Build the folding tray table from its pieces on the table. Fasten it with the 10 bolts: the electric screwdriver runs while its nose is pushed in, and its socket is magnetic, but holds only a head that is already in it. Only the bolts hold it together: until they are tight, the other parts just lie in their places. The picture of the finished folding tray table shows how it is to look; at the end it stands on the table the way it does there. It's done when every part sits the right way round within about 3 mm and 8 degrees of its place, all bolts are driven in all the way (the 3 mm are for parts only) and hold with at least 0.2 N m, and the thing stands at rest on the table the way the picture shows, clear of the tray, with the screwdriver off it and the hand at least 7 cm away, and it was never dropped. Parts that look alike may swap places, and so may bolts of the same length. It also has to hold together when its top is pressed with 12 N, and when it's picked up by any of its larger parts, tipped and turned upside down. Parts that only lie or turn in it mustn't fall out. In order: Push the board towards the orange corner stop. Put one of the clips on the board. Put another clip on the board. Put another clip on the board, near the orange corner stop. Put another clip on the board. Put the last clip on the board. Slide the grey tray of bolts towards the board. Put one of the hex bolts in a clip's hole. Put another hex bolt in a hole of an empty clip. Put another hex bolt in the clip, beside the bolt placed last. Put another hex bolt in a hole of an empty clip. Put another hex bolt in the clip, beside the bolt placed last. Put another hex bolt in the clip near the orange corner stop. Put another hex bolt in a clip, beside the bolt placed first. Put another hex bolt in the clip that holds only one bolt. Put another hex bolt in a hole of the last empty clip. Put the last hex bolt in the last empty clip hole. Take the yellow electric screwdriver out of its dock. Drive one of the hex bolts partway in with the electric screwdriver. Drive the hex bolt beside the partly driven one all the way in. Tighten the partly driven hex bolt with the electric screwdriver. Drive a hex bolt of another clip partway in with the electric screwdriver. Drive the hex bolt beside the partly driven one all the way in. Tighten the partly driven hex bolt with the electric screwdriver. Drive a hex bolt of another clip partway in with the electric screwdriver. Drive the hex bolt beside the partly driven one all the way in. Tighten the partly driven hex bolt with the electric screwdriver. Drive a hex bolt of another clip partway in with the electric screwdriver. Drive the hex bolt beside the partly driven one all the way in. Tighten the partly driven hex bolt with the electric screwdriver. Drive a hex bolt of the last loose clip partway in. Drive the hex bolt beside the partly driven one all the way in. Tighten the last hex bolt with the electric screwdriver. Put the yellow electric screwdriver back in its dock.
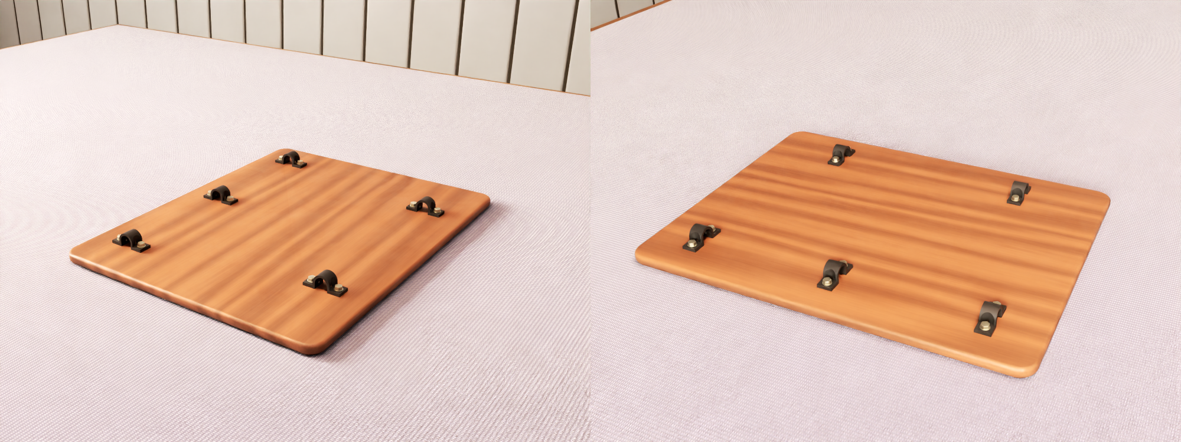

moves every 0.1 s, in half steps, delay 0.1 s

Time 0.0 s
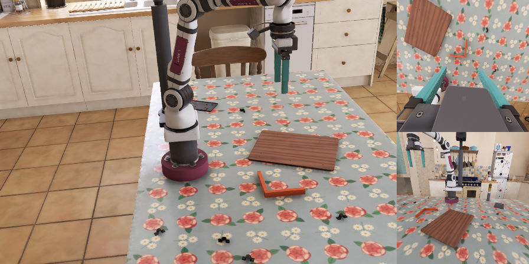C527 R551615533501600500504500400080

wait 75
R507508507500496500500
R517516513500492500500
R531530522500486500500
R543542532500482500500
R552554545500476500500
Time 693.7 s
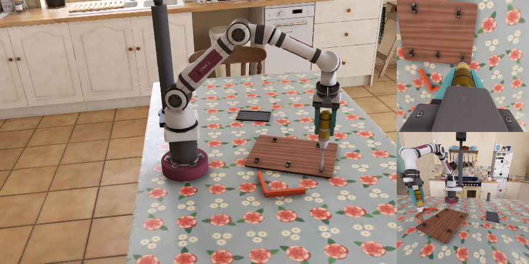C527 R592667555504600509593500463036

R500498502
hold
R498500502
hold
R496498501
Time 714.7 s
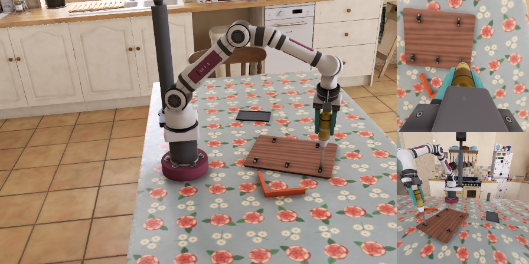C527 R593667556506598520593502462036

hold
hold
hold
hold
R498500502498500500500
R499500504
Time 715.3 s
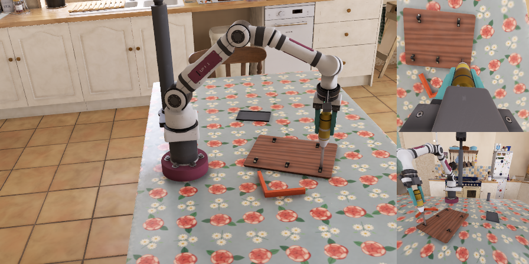C527 R593667556506598520593502462036

R500500508496500501500
R502500510495500503500
R502498510494500501500
R500500510494500501500
R500500510494500501500
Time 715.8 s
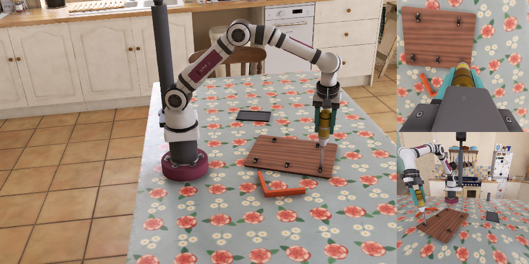C527 R593667558505599515593501462036

R500500510494500501500
R500500510494500501500
R499500506496500501500
R501500504496500503500
hold
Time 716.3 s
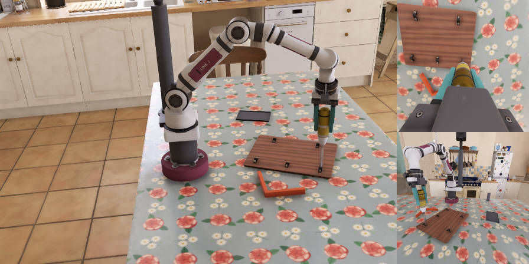C527 R593667560505600509593499462036

hold
R498498500
hold
hold
hold
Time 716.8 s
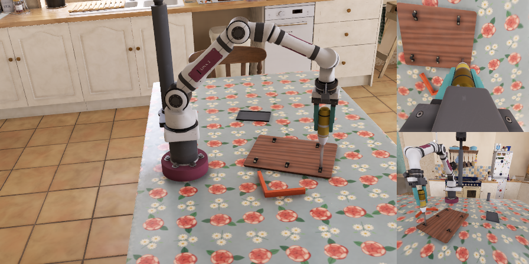C527 R593667560504600508593499462036

hold
hold
hold
hold
hold
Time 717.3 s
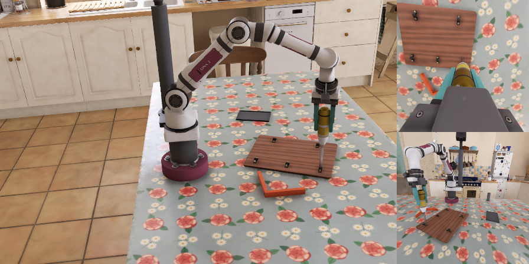C527 R593667560504600508593499462036

hold
hold
R500502500
R500504500
R500506500
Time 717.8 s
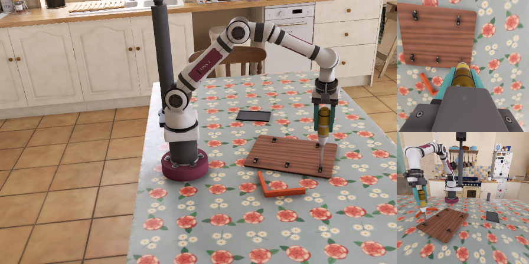C527 R593667560504600508593499462036

R500508500500500500500
R500508500
hold
hold
hold
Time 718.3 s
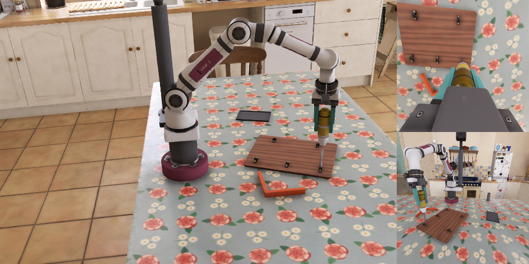C527 R593667560504600508593499462036

hold
hold
R498502500
R498498500
hold
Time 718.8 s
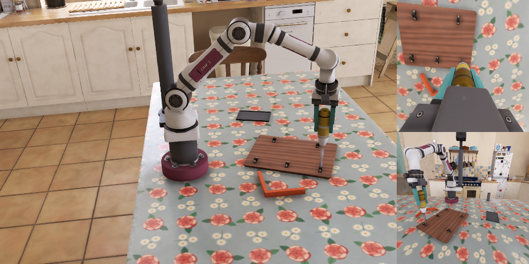C527 R593667560504600508593499462036

hold
hold
hold
hold
hold
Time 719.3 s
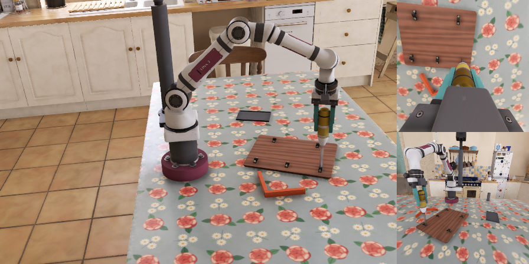C527 R593667560504600508593499462036

hold
hold
hold
hold
hold
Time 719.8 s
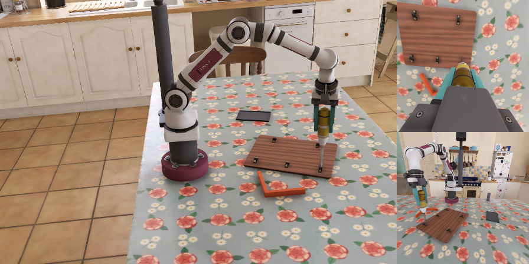C527 R593667560504600508593499462036

hold
hold
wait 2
R498502500
R498506500
hold
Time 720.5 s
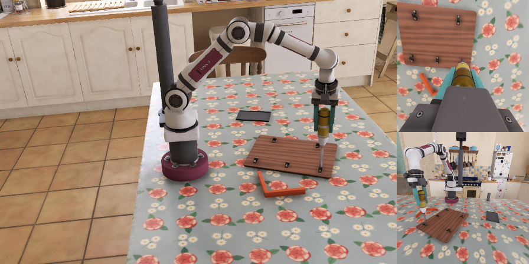C527 R593667560505600508593499462036

hold
R500506500
hold
R498506500
R498506500
